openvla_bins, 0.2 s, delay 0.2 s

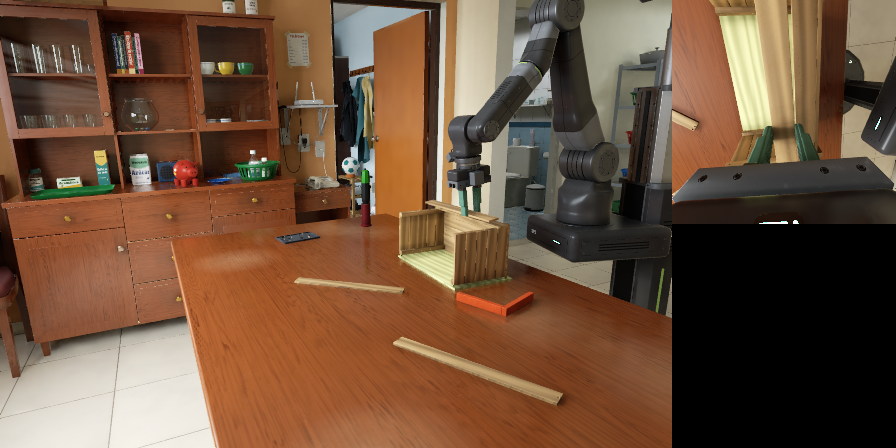R 379 -39 1238, 13 96 26, 93 -21 31, 31. Base. Camera 1210, -3 -97 -23

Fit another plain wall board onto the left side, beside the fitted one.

128 129 128 128 128 128 46 128 128 128
